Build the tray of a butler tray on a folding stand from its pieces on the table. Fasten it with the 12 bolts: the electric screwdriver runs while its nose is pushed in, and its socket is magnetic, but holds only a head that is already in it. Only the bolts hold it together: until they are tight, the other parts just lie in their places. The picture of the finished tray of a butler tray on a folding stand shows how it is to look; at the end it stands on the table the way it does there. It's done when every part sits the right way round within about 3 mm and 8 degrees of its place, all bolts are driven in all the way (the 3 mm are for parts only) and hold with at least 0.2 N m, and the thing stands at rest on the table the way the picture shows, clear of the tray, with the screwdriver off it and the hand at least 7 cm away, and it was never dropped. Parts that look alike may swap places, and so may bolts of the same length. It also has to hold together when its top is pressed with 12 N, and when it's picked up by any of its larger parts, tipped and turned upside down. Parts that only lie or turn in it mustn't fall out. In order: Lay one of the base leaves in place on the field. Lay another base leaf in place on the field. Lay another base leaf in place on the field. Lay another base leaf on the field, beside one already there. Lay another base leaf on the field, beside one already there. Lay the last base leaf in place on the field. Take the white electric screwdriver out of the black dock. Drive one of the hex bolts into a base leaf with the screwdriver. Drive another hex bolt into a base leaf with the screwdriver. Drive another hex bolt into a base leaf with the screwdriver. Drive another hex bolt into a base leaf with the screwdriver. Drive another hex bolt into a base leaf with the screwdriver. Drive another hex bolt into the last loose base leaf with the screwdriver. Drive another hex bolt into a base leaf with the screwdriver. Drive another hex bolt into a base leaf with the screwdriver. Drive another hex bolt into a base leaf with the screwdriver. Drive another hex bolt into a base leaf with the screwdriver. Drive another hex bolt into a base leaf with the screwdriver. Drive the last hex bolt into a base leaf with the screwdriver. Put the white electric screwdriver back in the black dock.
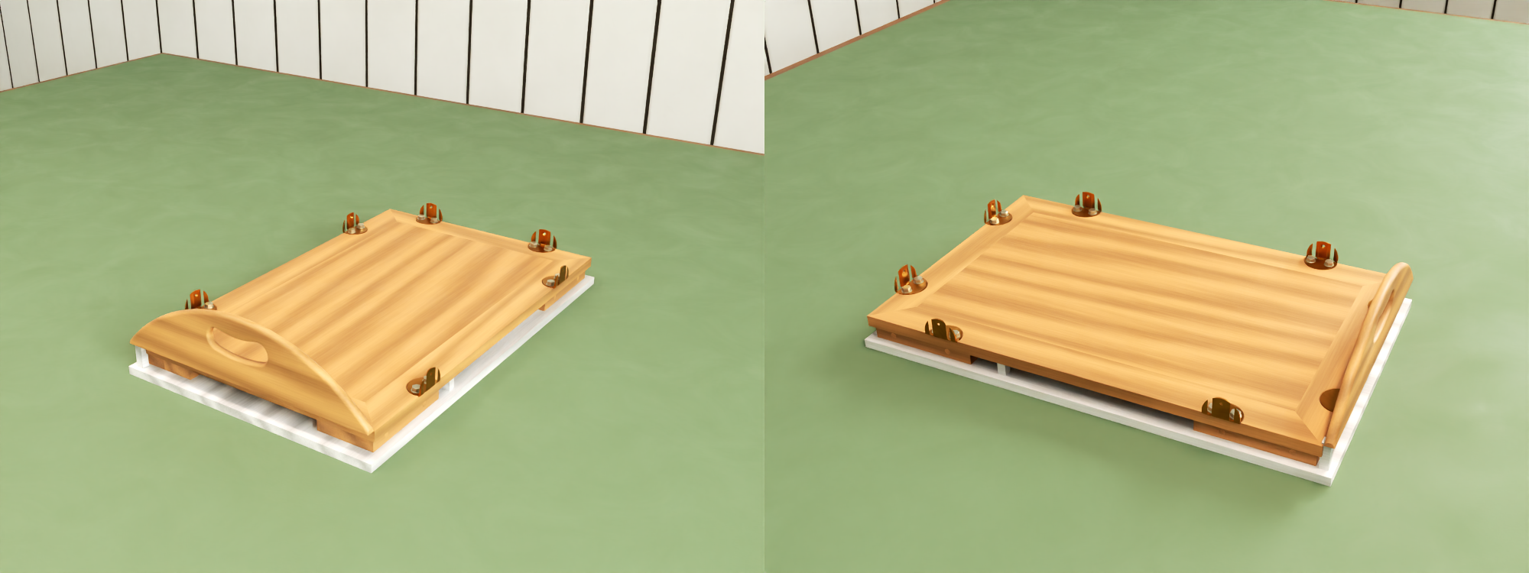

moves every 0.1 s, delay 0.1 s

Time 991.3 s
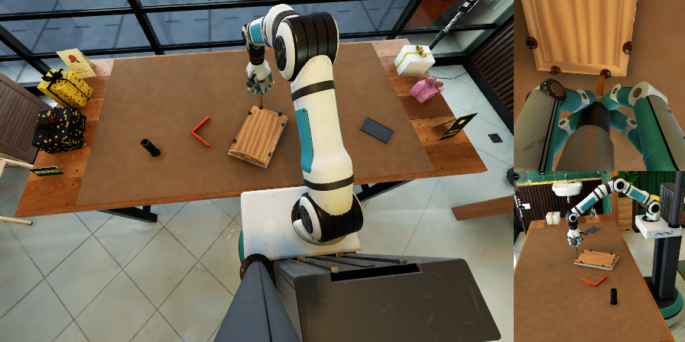C568 R507671422511599499475504597020t500479643i516494641m509512640r490513641l481493643e525561335

Rt499519488
R501498499499500500500t499519488
Rt499519488l527505480
Rt499519488
Rt499519488
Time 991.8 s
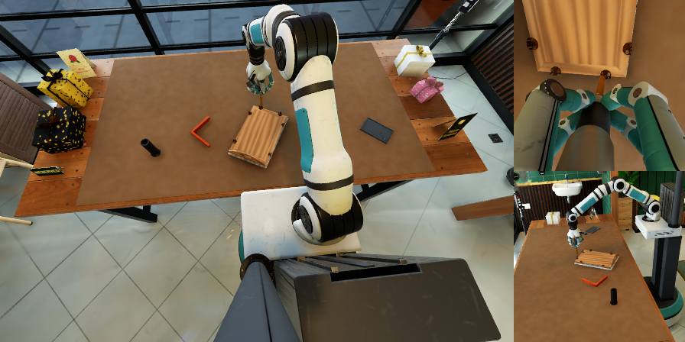C568 R507671422511599498475505597020t500479643i516494641m509512640r490513641l481493643e525562335

Rt499519488
Rt498519488r513480483
Rt498519488
Rt498519488
Rt498519488
Rt498519488
Rt498519488
Rt498519488
Rt498519488
Rt498519488
Rt498519488
Rt498519488
Rt498519488
Rt498519488
R501499498t498519488
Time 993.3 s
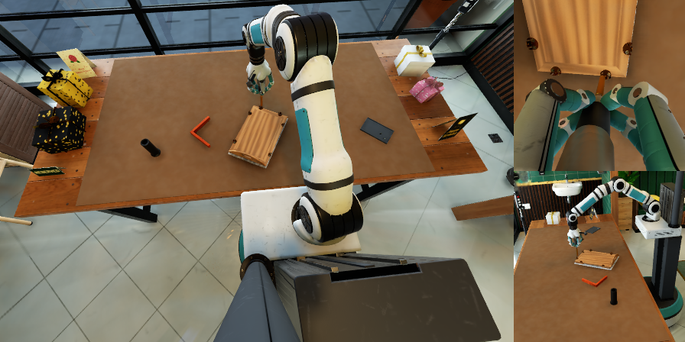C568 R507671422511599498475505597020t500479643i516494641m509512640r490513641l481493643e525562335

R502502496t498519488
R502504496t498519488
R501504498t498519488i480505488
R501503499t498519488
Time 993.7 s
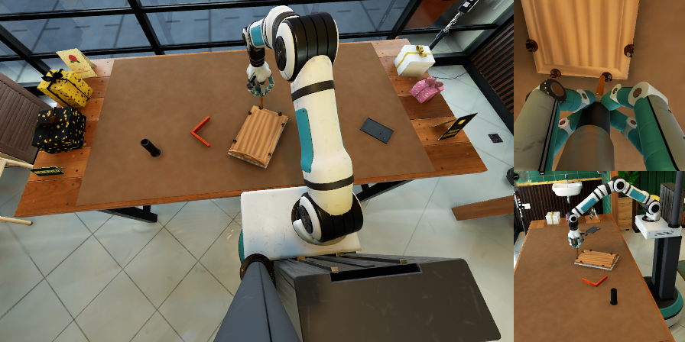C568 R507673421511599498475505597020t500479643i516494641m509512640r490513641l481493643e525562335

R501501500t498519488
R501499501t498519488
R501499500t498519488
R501500499t498519488
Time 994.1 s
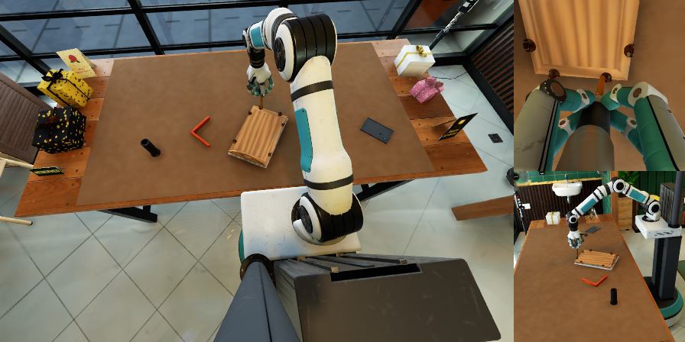C568 R507674421511599498475505597020t500479643i516494641m509512640r490513641l481493643e525563336

Rt498519488
R502499499t498519488
R502499499t498519488
R501499499t498519488
